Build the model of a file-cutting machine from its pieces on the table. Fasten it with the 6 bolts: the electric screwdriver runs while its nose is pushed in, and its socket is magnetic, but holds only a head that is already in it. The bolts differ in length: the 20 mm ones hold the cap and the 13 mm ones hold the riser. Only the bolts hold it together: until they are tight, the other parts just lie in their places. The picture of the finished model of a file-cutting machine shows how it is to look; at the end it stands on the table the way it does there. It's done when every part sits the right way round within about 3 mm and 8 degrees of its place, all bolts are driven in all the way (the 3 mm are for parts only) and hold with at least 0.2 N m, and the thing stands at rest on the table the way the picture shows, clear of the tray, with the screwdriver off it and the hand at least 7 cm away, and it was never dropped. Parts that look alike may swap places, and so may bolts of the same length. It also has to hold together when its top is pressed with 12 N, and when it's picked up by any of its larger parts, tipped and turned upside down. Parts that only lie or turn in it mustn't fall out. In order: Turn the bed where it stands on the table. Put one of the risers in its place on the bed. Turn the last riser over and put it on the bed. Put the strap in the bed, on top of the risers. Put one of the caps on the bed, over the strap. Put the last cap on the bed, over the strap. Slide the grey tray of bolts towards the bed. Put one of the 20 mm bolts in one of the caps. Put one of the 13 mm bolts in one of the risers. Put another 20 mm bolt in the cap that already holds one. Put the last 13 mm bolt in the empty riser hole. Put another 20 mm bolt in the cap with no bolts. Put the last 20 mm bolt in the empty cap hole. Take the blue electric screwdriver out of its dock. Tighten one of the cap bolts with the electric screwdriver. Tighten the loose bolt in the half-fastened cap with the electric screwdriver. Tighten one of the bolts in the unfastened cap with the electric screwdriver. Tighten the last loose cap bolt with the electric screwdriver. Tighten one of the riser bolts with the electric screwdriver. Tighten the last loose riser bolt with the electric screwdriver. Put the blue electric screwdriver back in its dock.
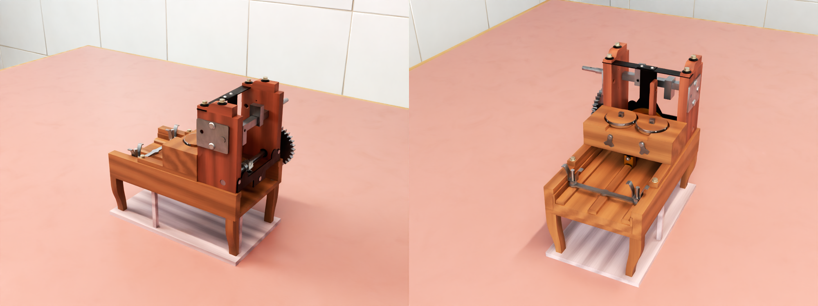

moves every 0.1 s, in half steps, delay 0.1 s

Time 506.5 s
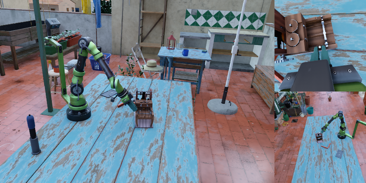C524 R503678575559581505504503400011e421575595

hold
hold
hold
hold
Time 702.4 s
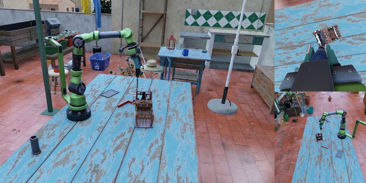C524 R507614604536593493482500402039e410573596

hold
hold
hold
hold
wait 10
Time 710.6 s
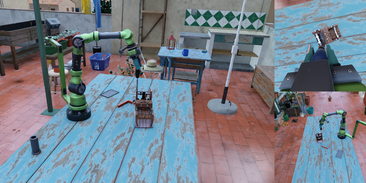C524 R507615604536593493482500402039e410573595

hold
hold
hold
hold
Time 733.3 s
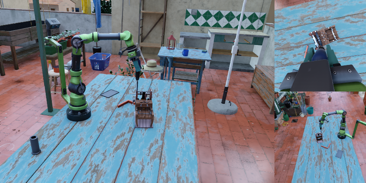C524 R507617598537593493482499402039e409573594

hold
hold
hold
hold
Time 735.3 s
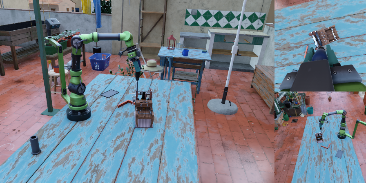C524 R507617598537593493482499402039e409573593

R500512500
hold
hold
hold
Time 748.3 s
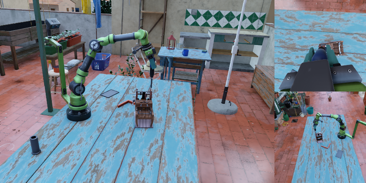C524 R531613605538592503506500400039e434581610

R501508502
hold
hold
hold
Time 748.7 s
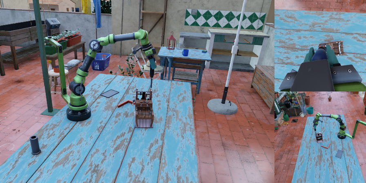C524 R531613605538592503506500400039e434581610

hold
hold
hold
hold
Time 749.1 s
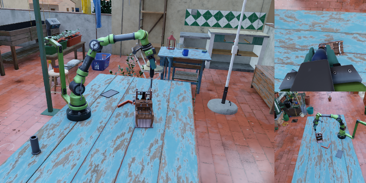C524 R531614605538592503506500400039e434581610

hold
hold
hold
hold
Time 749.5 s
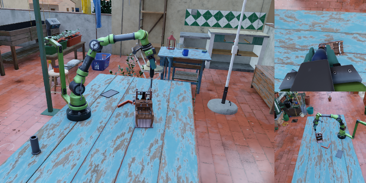C524 R531614605538592503506500400039e434581610

hold
hold
hold
hold
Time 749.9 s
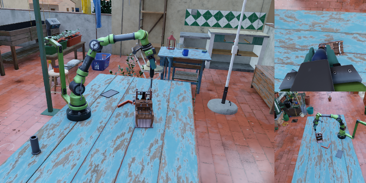C524 R531614605538592503506500400039e434581610

hold
hold
hold
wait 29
R500508500
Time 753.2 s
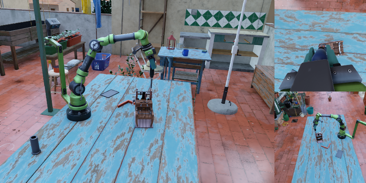C524 R531614605538592503506500400039e434581610

R500510500
R501512502
R501512502
hold
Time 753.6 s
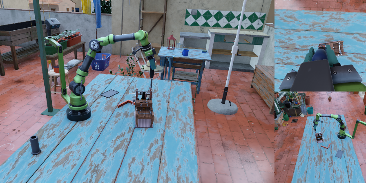C524 R531614605538592503506500400039e434581610

R501510502
R501512502
hold
hold
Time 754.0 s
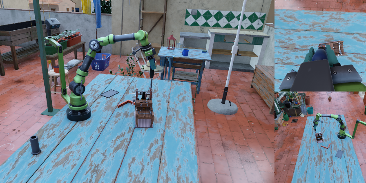C524 R531614605538592503506500400039e434581610

hold
R501512502
hold
hold
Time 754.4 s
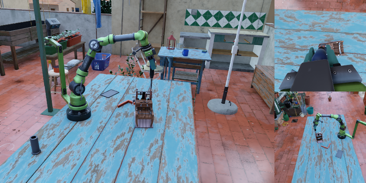C524 R531615605538592503506500400039e434581610

R501512502
hold
R501514502
hold
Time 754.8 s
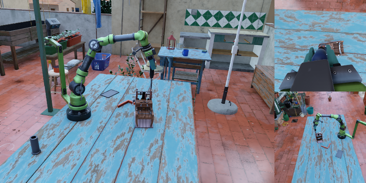C524 R531615605538592503506500400039e434581610

hold
hold
hold
hold
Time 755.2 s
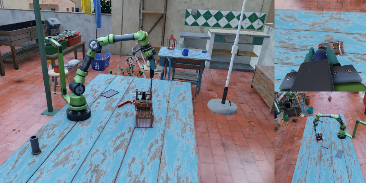C524 R531615605539592503506500400039e433581610

hold
hold
hold
R501514502
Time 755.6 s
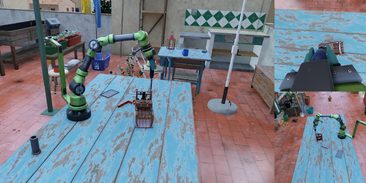C524 R531615605538592503506500400039e433581610

hold
hold
hold
hold
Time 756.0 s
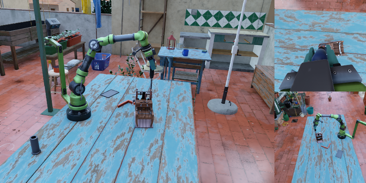C524 R531615605539592503506500400039e433581610

hold
R501514502
hold
hold
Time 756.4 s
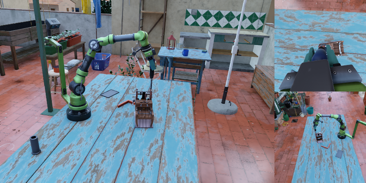C524 R531615605539592503506500400039e433581610

hold
hold
R503514501
hold
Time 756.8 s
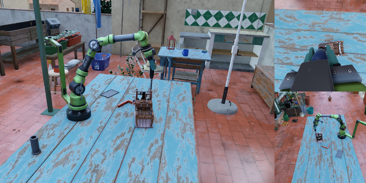C524 R531615605539592503506500400039e433581610

hold
hold
hold
R501514502
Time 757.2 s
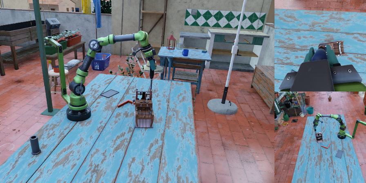C524 R531615605538592503506500400039e434581610

hold
hold
hold
hold
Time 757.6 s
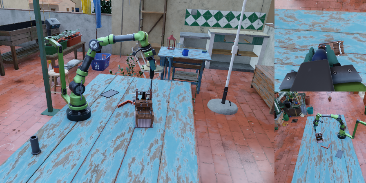C524 R531616605538592503506500400039e433581610

hold
hold
hold
hold
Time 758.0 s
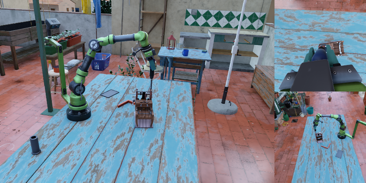C524 R531616605538592503506500400039e433581610

R501514502
hold
hold
hold
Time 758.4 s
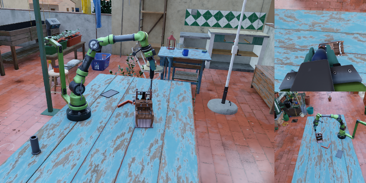C524 R531616605538592503507500400039e433581610

hold
R500512500501502502500
hold
R501514502
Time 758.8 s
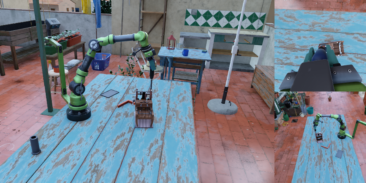C524 R531616605539592503506500400039e433581610

hold
hold
hold
Re497488445
hold
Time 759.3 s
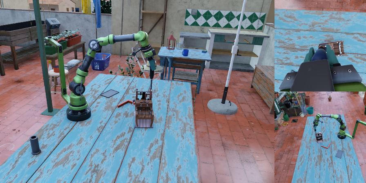C524 R531616605538592503506500400039e433581610

hold
hold
hold
hold
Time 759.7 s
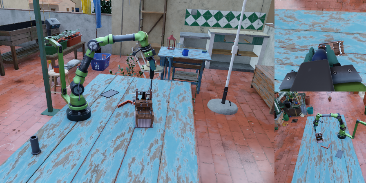C524 R531616605539592503506500400039e433579603

hold
hold
hold
hold
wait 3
